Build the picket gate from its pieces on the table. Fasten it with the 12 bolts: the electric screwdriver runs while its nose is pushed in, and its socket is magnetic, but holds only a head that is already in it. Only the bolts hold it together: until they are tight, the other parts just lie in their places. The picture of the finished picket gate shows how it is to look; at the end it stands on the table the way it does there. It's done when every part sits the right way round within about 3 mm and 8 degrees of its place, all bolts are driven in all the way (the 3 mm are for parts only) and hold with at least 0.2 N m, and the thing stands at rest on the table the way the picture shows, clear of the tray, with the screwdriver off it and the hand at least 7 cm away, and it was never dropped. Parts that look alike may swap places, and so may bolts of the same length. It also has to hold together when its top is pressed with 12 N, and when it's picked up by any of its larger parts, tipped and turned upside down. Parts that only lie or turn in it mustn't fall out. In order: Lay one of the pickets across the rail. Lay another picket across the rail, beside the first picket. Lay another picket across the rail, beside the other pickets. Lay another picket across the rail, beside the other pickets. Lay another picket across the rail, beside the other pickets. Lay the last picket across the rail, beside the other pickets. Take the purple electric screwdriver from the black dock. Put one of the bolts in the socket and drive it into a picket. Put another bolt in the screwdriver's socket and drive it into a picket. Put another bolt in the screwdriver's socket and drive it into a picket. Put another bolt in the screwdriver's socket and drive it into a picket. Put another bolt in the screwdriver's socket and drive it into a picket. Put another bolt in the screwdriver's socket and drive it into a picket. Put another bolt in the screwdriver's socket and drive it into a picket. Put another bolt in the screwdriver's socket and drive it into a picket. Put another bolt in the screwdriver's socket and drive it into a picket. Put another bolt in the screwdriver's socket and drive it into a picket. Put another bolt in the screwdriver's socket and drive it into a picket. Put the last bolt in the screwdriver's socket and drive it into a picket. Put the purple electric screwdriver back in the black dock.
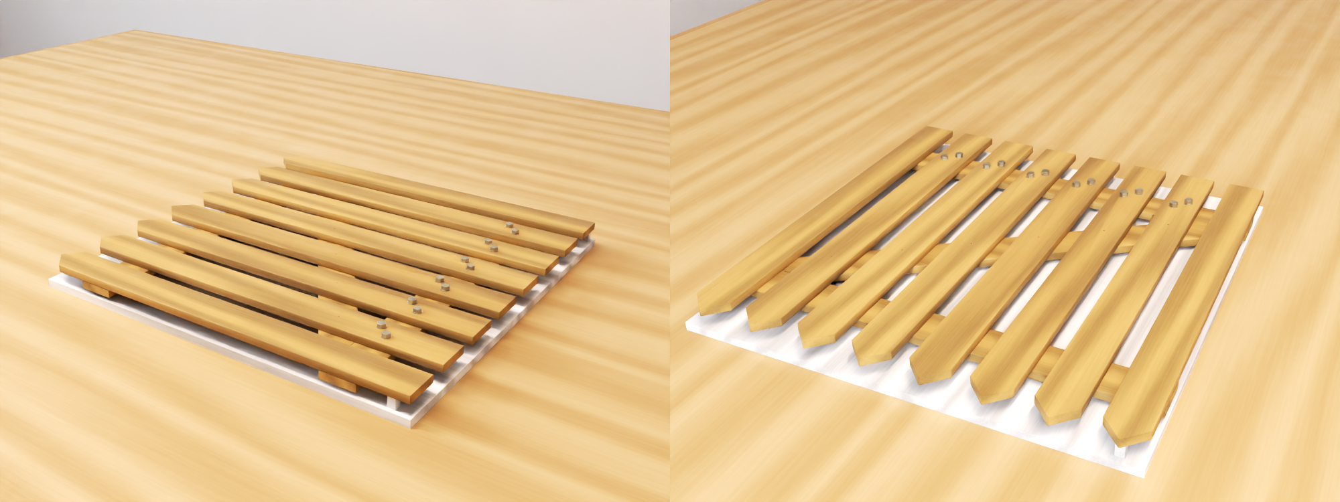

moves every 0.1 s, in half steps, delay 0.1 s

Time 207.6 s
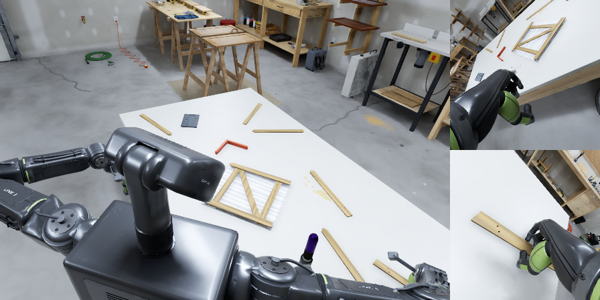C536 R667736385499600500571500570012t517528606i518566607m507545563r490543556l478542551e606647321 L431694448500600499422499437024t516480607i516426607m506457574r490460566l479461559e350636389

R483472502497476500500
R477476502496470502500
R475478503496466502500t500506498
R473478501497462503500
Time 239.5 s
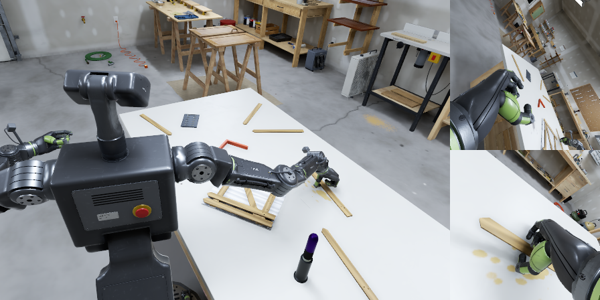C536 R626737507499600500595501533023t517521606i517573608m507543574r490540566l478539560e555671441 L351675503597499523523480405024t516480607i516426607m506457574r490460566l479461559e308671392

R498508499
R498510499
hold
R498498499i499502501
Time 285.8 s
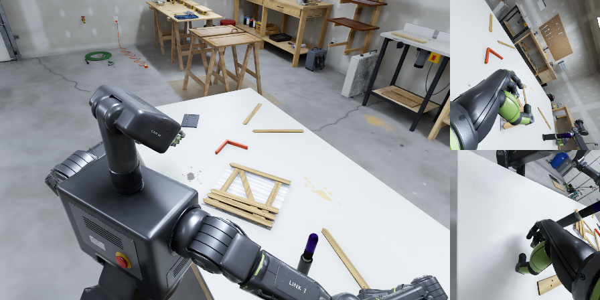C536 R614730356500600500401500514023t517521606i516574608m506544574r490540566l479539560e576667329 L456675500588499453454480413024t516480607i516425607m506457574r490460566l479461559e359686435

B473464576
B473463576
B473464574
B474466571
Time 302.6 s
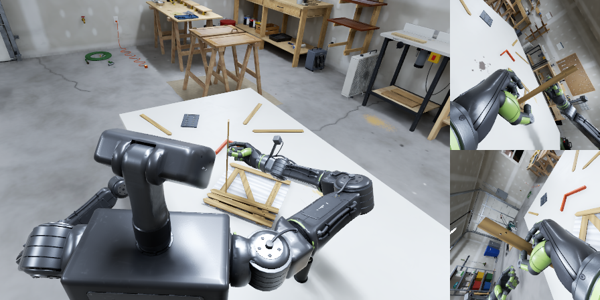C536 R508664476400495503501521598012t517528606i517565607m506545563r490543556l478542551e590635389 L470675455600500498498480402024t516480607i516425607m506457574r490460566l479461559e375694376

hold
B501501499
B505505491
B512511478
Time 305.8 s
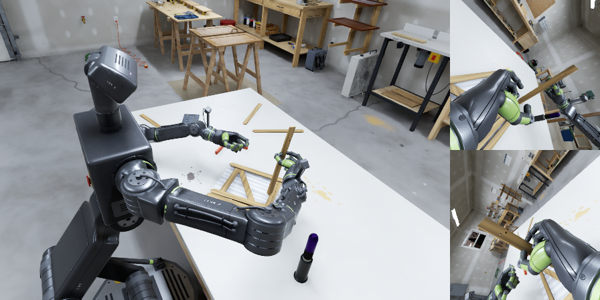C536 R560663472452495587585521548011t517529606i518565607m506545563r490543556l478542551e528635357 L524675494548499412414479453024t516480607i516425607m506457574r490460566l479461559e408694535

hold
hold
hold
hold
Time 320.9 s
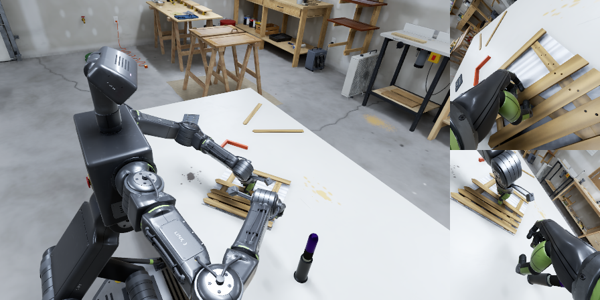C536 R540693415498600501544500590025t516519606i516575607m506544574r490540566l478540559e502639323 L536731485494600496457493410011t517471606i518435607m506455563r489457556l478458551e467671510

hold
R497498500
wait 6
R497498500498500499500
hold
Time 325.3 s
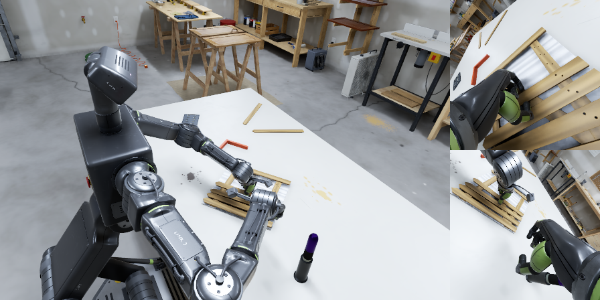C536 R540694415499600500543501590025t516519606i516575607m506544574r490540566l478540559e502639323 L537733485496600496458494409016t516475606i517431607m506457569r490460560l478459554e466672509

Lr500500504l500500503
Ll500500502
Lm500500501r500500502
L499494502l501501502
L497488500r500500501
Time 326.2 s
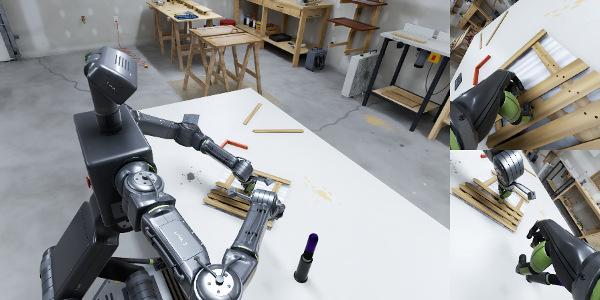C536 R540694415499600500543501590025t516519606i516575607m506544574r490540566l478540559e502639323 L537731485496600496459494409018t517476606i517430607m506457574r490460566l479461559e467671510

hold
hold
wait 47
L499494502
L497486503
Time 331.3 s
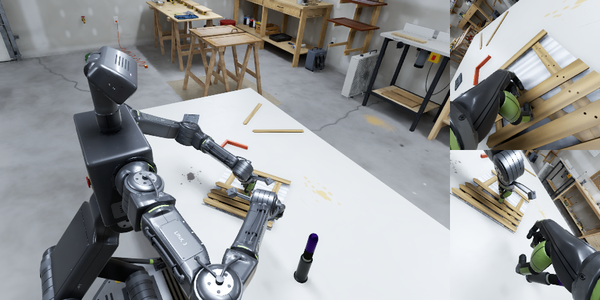C536 R540694415499600500543501590025t516519606i516575607m506544574r490540566l478540559e502639323 L537731485496600496458494409018t517476606i517430607m506457574r490460566l479461559e467671510

L491478511496498502500t500503500i500496500
L483472524489498507500
L474474541481496513500
L466480557473494517500
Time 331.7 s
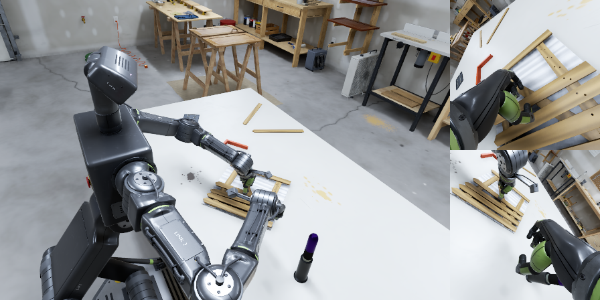C536 R540694414499600500543501590025t516519606i516575607m506544574r490540566l478540559e502639323 L534726488493599490460488409022t517479606i517427607m506457574r490460566l479461559e466669514

L456484570468494517500
L451486576466494516500
L448488579466494513500e444496571
L447488583464496509500
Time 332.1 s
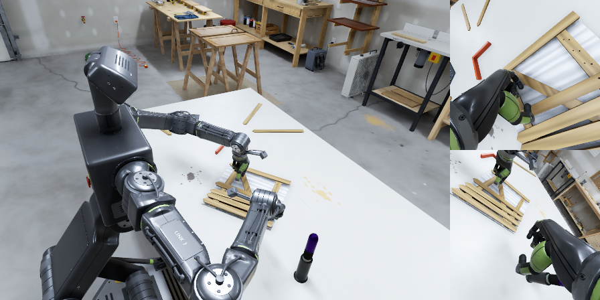C536 R540694415499600500543501590025t516519606i516575607m506544574r490540566l478540559e502639323 L523723504481591464468460414023t517479606i517426607m506457574r490460566l479461560e454669531

L443486585465498505500
L438486589465498502500
L436488587467500496500
L435492589471502492500
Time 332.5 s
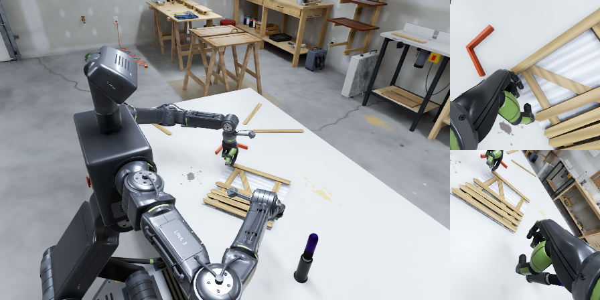C536 R540694415499600500543501590025t516519606i516575607m506544574r490540566l478540559e502639323 L512720520481580444470440426023t517479606i517426607m506457574r490460566l479461560e441669542

L432496589476506488500
L431498588480508484500e405492541
L430502585482508480500
L430504585488508477500
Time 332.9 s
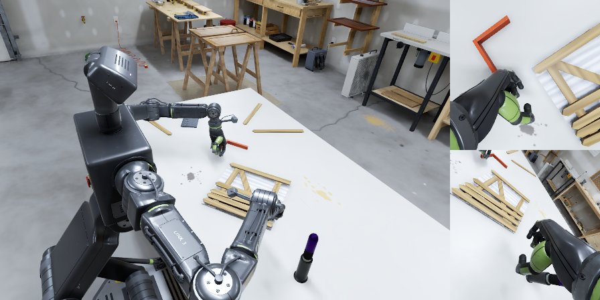C536 R540694415499600500543501590025t516519606i516575607m506544574r490540566l478540559e502639323 L496720540487570430458432440023t517479606i517426607m506457574r490460566l479461560e415669553

L429504584492510475500
L427502583495512475500
L428502581499512473500
L427504580502512473500
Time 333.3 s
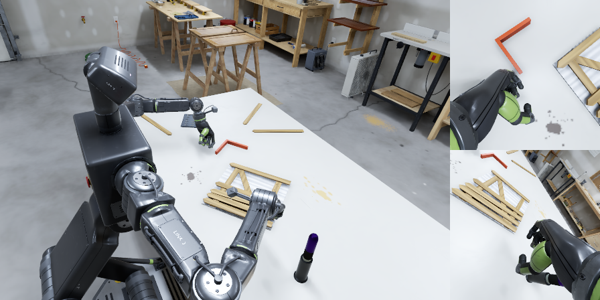C536 R540694415499600500543501590025t516519606i516575607m506544574r490540566l478540559e502639323 L483720555493569428443438446023t517479606i517426607m506457574r490460566l479461560e401667556

L425506578506512474500
L425506576510512475500
L425506573512510476500
L425508573515508479500e450472498
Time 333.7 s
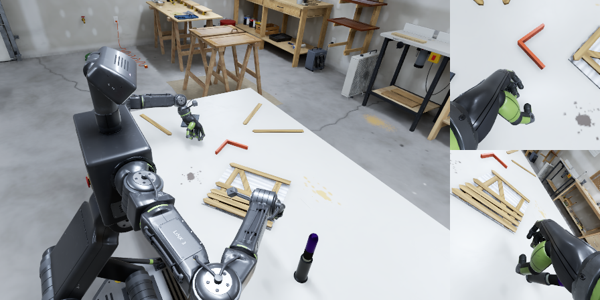C536 R540694415499600500543501590025t516519606i516575607m506544574r490540566l478540559e502639323 L468722572501573432428453449023t517479606i517426607m506457574r490460566l479461560e386663556

L423508572518506481500
L422508570518504484500
L423510569521502487500
L423510569526500490500
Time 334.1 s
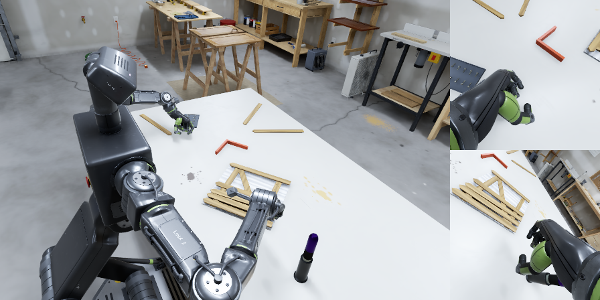C536 R540694415499600500543501590025t516519606i516575607m506544574r490540566l478540559e502639323 L450725590510582443421472446023t517479606i517426607m506457574r490460566l479461560e374656554

L423508569528498494500
L424506567528496497500
L424508567530494501500
L425508566532492505500
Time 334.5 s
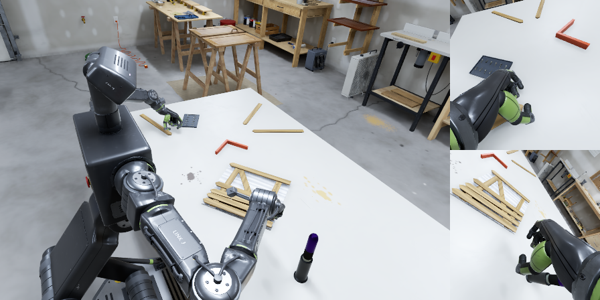C536 R540694415499600500543501590025t516519606i516575607m506544574r490540566l478540559e502639323 L433728606513592462422486439023t517479606i517426607m506457574r490460566l479461560e368651553

L427508564534490509500
L426508561534490512500
L433510556533492514500
L441512550530494514500
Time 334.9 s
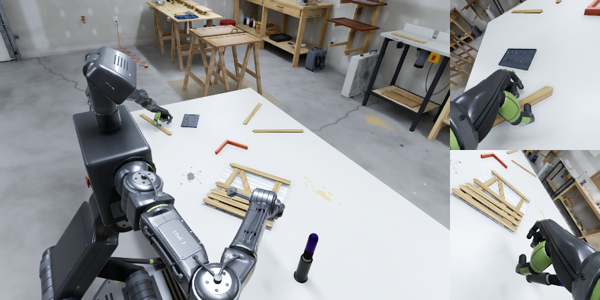C536 R540694415499600499543501590025t516519606i516575607m506544574r490540566l478540559e502639323 L419730619508598483426495433023t517479606i517426607m506457574r490460566l479461560e366646553

L453514539523494513500
L468514523515496510500
L487510510509498505500
R501498498 L496506502
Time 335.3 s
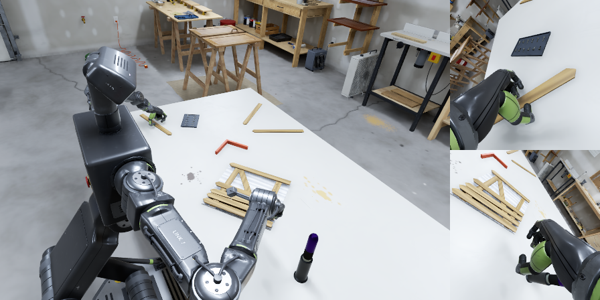C536 R540694415499600499543501590025t516519606i516575607m506544574r490540566l478540559e502639323 L410733627500600499429499430023t517479606i517426607m506457574r490460566l479461560e365646553

hold
L501502498
hold
hold
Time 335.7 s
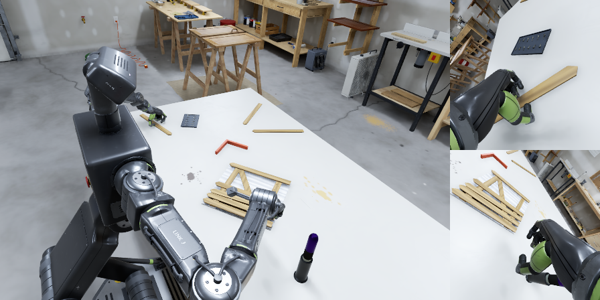C536 R540693415499600499543501590025t516519606i516575607m506544574r490540566l478540559e502639323 L410734627500600499429499430023t517479606i517426607m506457574r490460566l479461560e365647553

L501498498
hold
hold
L500498497
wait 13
L500500500
L501502498
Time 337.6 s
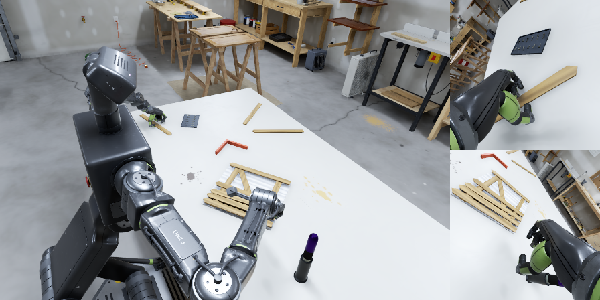C536 R540693415499600499543501590025t516519606i516575607m506544574r490540566l478540559e502639323 L410735627500600499429499430023t517479606i517426607m506457574r490460566l479461560e365647552

L501504498
L501506498
L501508498
L501508498
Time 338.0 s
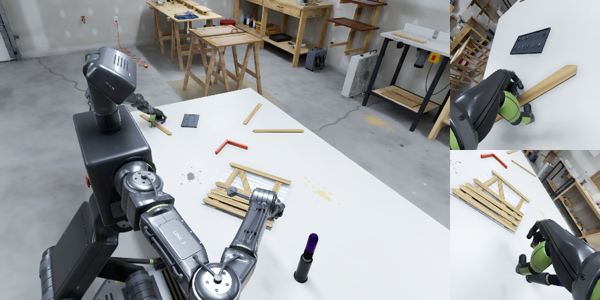C536 R540693415499600499543501590025t516519606i516575607m506544574r490540566l478540559e502639323 L410736627500600499429499430023t517479606i517426607m506457574r490460566l479461560e366649552

L498508499
L498508499
L500508497i499500501
L500498497
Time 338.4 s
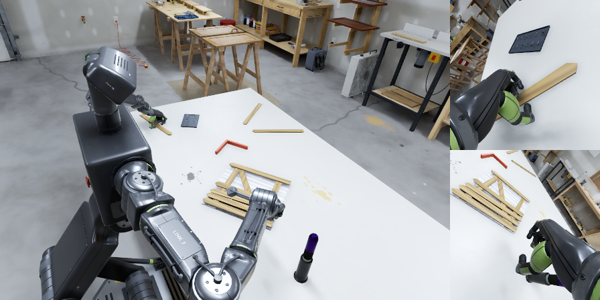C536 R540693415499600500543501590025t516519606i516575607m506544574r490540566l478540559e502639323 L410738627500600499429500430022t517479606i517427607m506457574r490460566l479461560e366651552

hold
hold
hold
hold
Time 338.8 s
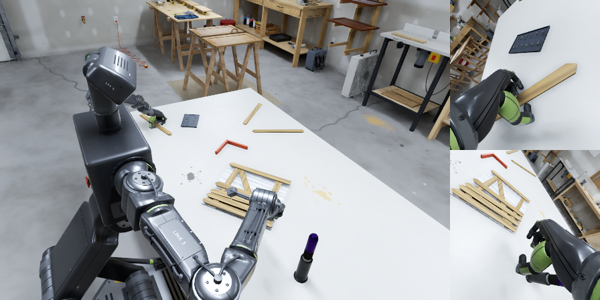C536 R540693415499600499543501590025t516519606i516575607m506544574r490540566l478540559e502639323 L410738627500600499429500430022t517479606i517427607m506457574r490460566l479461560e366651552

hold
Lt500499500i500500501
Li500501500
Lt500496499i500504499m500500499r500500498l500500499
Lt500494499i501506498m500500497r500500497l500500497
Lt500494499i501506499r500500497
Lt500495499m500500497r500500497l501500497
L500498500t500496500i500503500m500500497r500500497l501500498
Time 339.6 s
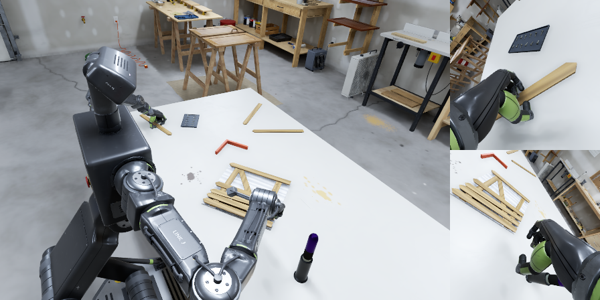C536 R540693415499600499543501590025t516519606i516575607m506544574r490540566l478540559e502639323 L410738627500600499429499430013t517473605i518433606m506457571r490460563l479461557e366651552

L500500500t500498500m500500497r500500497l500500498
L501502498t500498500m500500497r500500497l500500498
Lt501495499i501505499m500500497l500500498
L501504498m500500497r500499497l500499498
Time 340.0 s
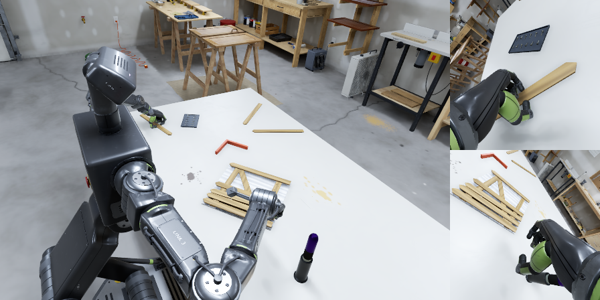C536 R540693415499600500543501590025t516519606i516575607m506544574r490540566l478540559e502639323 L410738627500600499429500430012t517472605i518434606m506457567r490460559l479461554e366651552

Lm500500497l500499498
Lt501494499m500499498
L500506497m500499498r500499499l500499499
Lm500499499
Lm500499499r500499499l500499499
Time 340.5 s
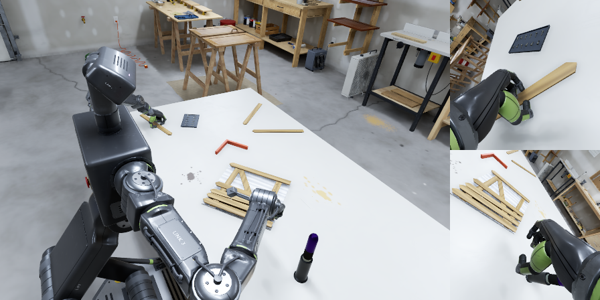C536 R540693415499600500543501590025t516519606i516575607m506544574r490540566l478540559e502639323 L410738627500600499429500430012t517472606i518434607m506455563r490458556l478459551e366651552

Lr499499499
hold
Lr500499500
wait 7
L501502498
L501496498
L503486497500502500500
L504474495t501494498i501506498
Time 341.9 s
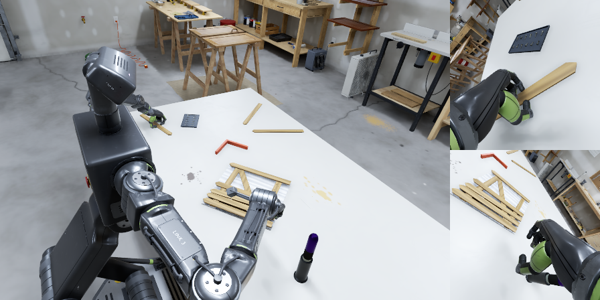C536 R540693415499600499543501590025t516519606i516575607m506544574r490540566l478540559e502639323 L410737627500600499429499430012t517472606i518434607m506455563r490457556l478458551e366650552

L513468487500508500500
L525472476498516499500
L539480465500526497500
L551484457500532497500
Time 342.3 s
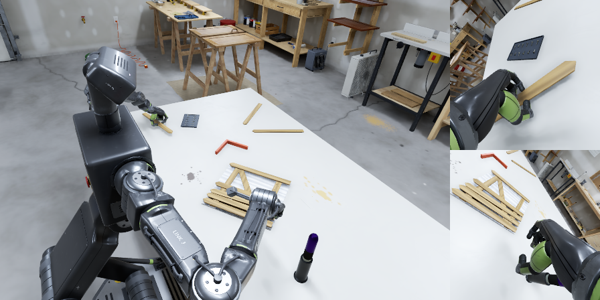C536 R540693415499600499543501590025t516519606i516575607m506544574r490540566l478540559e502639323 L414732624501600499423500436012t518472606i518434607m506455563r490457556l478458551e365645553

L556490450500536497500
L558490452498536496500t500494497
L558492452498536496500
L559492450500536497500
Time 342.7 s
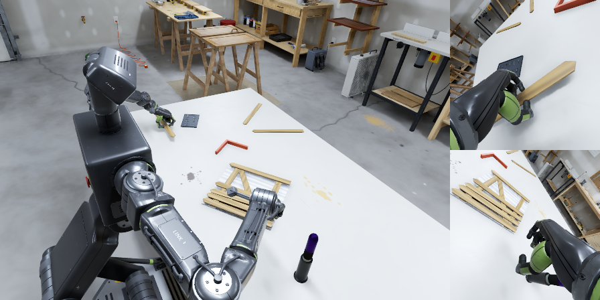C536 R540693415499600499543501590025t516519606i516575607m506544574r490540566l478540559e502639323 L428730612503600498408502462012t518472606i518434607m506455563r490457556l478458551e366646553

L559492450500536497500
L559492450498536496500
L556492450498536496500
L556492450500536497500
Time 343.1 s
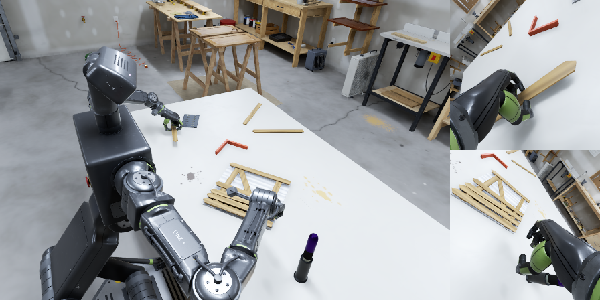C536 R540693415499600499543501590025t516519606i516575607m506544574r490540566l478540559e502639323 L439729603504600496401504484012t517472606i518434607m506455563r490457556l478458551e367650553

L556492450500536497500
L556492450500536497500
L559492450498536496500
L559494450498536496500
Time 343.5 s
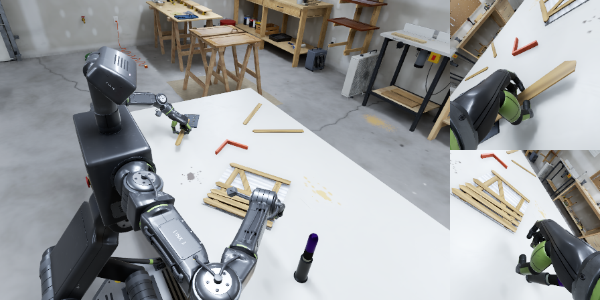C536 R540693415499600499543501590025t516519606i516575607m506544574r490540566l478540559e502639323 L453728591505600495401506515012t517472606i518434607m506455563r490457556l478458551e373660553

L558494452500536497500
L558494452500536497500
L558494452498536496500e554526503
L558494452498536496500
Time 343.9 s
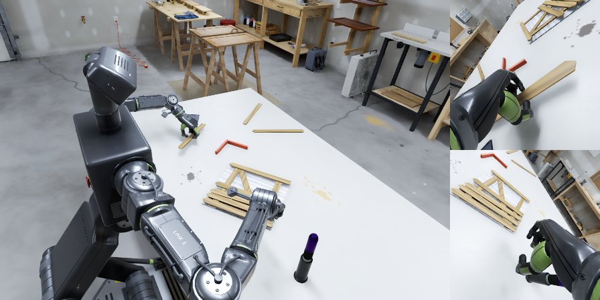C536 R540693415499600499543501590025t516519606i516575607m506544574r490540566l478540559e502639323 L466727581506600493409509541012t517472606i518434607m506455563r490457556l478458551e384668553

L558492452500534497500
L558492452500534497500
L559492450500536497500
L557492449500536497500
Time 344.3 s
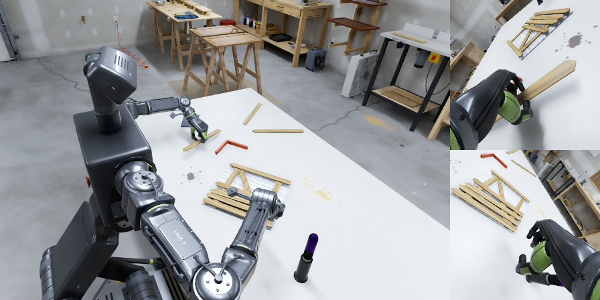C536 R540694415499600499543501590025t516519606i516575607m506544574r490540566l478540559e502639323 L477726572506599491421510561012t517472606i518434607m506455563r490457556l478458551e394671553

L555492452500534497500
L551494457500534497500t500494498
L541494466500526497500
L527496476498518499500
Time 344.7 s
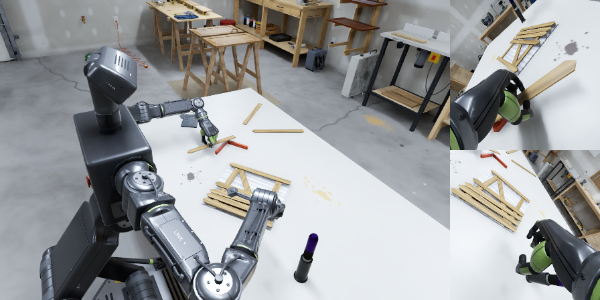C536 R540694415499600499543501590025t516519606i516575607m506544574r490540566l478540559e502639323 L489725562505599489439512579012t517472606i518434607m506455563r490457556l478458551e409674552

L511496486500508500500
L502498494
hold
hold
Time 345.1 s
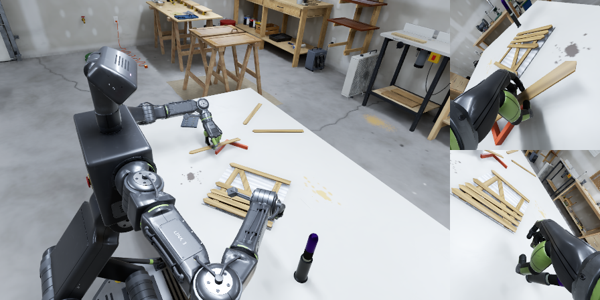C536 R540693415499600500543501590025t516519606i516575607m506544574r490540566l478540559e502639323 L492725560505599489444512582012t517472606i518434607m506455563r490457556l478458551e414674551

hold
B500500499
B498503494
B496507485
B494511475
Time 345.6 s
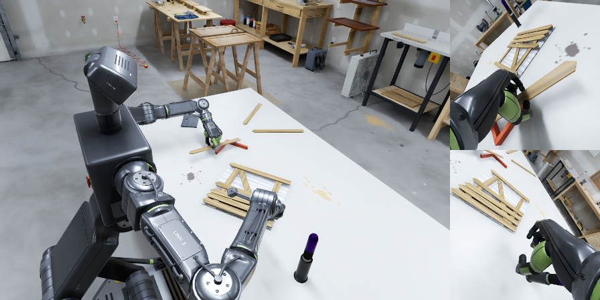C536 R540694414499600500544501590025t516519606i516575607m506544574r490540566l478540559e501639323 L492725560505599489444512582012t517472606i518434607m506455563r490457556l478458551e415674551

B492516466
B489520458
B487524450
B486527443
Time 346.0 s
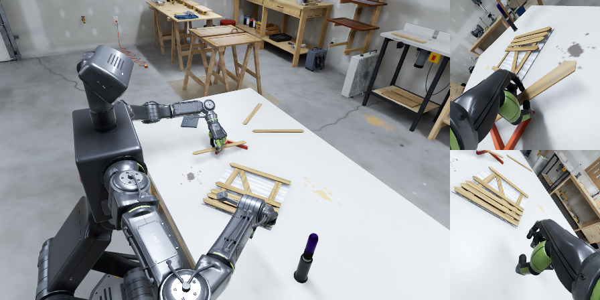C536 R530694405499600500554501584025t516519606i516575607m506544574r490540566l478540559e477639318 L500725555503599488454512588012t517472606i518434607m506455563r490457556l478458551e422674556

B485530436
B484533430
L499498502 B483535425
B482537421
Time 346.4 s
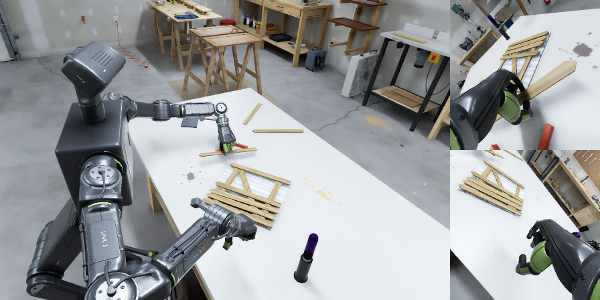C536 R514694394499600500567501574025t516519606i516575607m506544574r490540566l478540559e451639317 L509725547501599488469512594012t517472606i518434607m506455563r490457556l478458551e432674561

B482538419
B481539418
B481539418
B481539418
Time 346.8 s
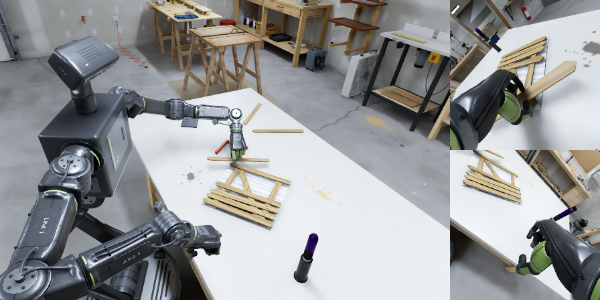C536 R489693383499600500583501556025t516519606i516575607m506544574r490540566l478540559e409639324 L520725533498599488493512599012t517472606i518434607m506455563r490457556l478458551e449674564

B482537420
B483536424
B484534428
B484532433
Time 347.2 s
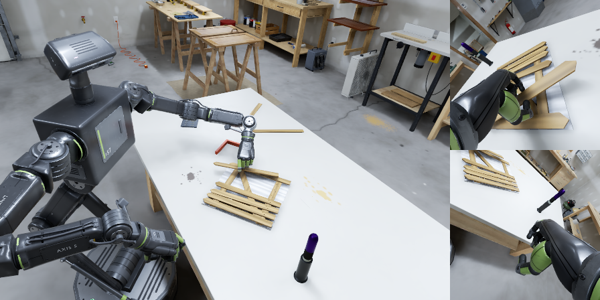C536 R462693379499600500594501534025t516519606i516575607m506544574r490540566l478540559e370639340 L528725517496599488516512598012t517472606i518434607m506455563r490457556l478458551e466674564

B485529438
B487525445
B489521454
B491518462
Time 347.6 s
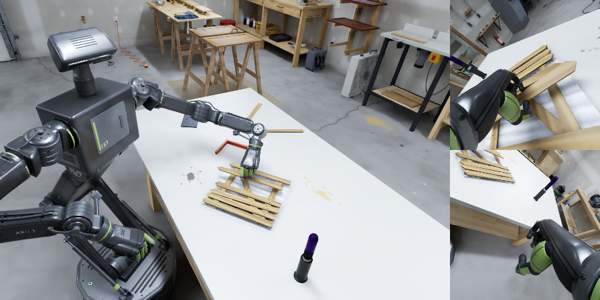C536 R438693381499600500599501515025t516519606i516575607m506544574r490540566l478540559e339639363 L531725502493599489536512592012t517472606i518434607m506455563r490457556l478458551e482674560

B493514470
B495509479
B497505490
hold
